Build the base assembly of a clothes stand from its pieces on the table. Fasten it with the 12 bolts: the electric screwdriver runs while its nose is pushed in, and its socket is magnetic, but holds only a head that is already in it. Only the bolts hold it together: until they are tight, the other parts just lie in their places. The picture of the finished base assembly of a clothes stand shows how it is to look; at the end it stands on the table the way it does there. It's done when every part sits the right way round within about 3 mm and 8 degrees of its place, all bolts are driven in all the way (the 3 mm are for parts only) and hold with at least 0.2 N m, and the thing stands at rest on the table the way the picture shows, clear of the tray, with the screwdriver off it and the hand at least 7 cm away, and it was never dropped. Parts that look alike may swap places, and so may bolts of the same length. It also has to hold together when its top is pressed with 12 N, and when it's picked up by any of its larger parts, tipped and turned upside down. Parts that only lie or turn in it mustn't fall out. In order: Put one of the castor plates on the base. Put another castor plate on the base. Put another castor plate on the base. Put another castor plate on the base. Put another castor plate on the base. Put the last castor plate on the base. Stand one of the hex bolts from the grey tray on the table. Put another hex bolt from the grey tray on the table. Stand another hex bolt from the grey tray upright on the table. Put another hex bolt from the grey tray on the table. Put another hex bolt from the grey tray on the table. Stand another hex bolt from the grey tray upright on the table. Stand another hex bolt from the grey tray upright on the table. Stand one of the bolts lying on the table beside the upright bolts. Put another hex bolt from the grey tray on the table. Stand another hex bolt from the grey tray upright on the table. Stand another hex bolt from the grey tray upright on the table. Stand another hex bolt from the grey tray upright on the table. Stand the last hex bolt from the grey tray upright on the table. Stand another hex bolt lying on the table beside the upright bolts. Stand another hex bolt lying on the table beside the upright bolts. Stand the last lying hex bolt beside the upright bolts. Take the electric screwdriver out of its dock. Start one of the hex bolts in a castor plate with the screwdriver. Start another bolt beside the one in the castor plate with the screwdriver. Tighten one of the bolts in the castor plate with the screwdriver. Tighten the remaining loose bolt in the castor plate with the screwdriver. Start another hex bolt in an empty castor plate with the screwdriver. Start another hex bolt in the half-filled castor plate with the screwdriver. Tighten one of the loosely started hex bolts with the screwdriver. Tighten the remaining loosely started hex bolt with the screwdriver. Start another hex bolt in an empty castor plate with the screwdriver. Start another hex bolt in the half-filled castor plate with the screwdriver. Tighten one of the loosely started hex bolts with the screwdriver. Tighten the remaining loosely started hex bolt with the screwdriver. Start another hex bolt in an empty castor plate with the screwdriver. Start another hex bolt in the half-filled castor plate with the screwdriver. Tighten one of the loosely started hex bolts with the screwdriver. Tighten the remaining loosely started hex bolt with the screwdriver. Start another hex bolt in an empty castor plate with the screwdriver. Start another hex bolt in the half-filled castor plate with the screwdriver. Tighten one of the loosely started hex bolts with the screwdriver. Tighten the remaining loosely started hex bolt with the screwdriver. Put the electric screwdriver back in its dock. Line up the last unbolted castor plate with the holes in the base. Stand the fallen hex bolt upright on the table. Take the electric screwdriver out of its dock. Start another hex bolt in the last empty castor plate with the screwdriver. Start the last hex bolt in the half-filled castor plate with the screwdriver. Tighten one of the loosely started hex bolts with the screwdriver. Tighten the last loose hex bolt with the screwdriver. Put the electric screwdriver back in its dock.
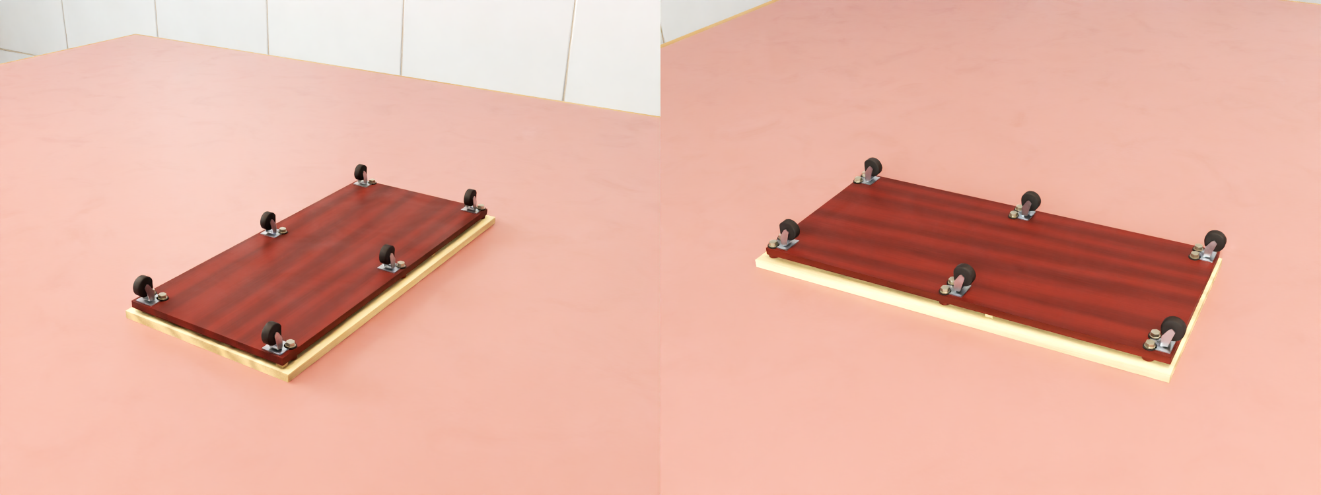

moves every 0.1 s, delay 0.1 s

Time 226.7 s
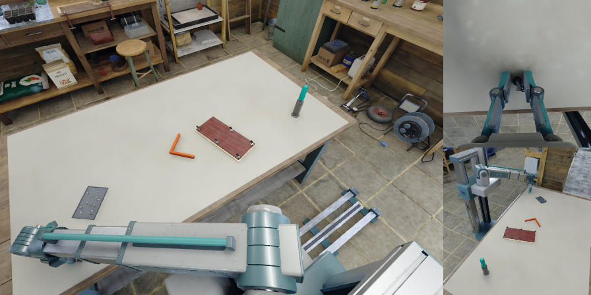C552 R363721292501600500585499552021e386657289

hold
R500502500
hold
R500500500
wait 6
R500500500500500500490
hold
hold
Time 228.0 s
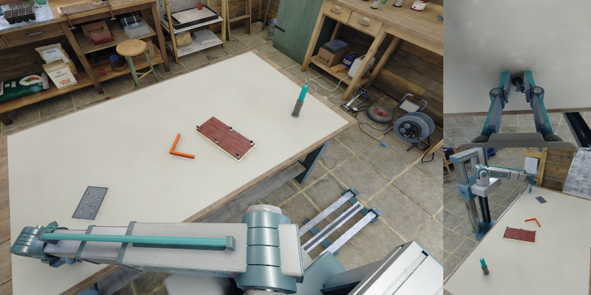C552 R363721292501600500585499552021e386658289

hold
hold
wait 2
R500498500
R500496501500503500500
R500495501500510500500
